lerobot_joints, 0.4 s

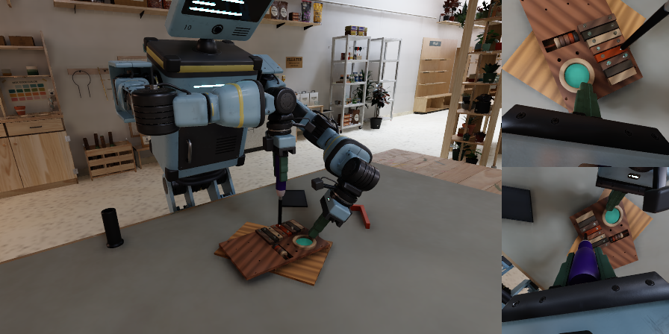R joints 105 9 -89 95 -96 90 13, 431 37 196, 0 2 -100, 95 -30 0, 34. L joints 78 12 -63 50 86 -89 -101, 533 72 44, -34 -41 -84, -76 65 -1, 0. Torso joints 456. Base. Camera 1022 -445 472, -80 51 -31, 55 83 -3
{"right_j1.pos": 104.7, "right_j2.pos": 8.5, "right_j3.pos": -88.7, "right_j4.pos": 94.6, "right_j5.pos": -95.8, "right_j6.pos": 89.5, "right_j7.pos": 13.5, "right_grip.pos": 31, "left_j1.pos": 78.4, "left_j2.pos": 12.4, "left_j3.pos": -62.5, "left_j4.pos": 49.8, "left_j5.pos": 86.3, "left_j6.pos": -88.6, "left_j7.pos": -100.7, "left_grip.pos": 0, "t1.pos": 456.4, "forward.pos": 0.0, "left.pos": 0.0, "turn_left.pos": 0.0}

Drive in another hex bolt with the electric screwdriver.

{"right_j1.pos": 104.9, "right_j2.pos": 8.5, "right_j3.pos": -88.5, "right_j4.pos": 94.5, "right_j5.pos": -95.6, "right_j6.pos": 89.6, "right_j7.pos": 13.4, "right_grip.pos": 18, "left_j1.pos": 78.1, "left_j2.pos": 12.1, "left_j3.pos": -63.0, "left_j4.pos": 49.0, "left_j5.pos": 85.7, "left_j6.pos": -88.3, "left_j7.pos": -100.9, "left_grip.pos": 0, "t1.pos": 456.0, "forward.pos": -0.1, "left.pos": -0.1, "turn_left.pos": 0.0}
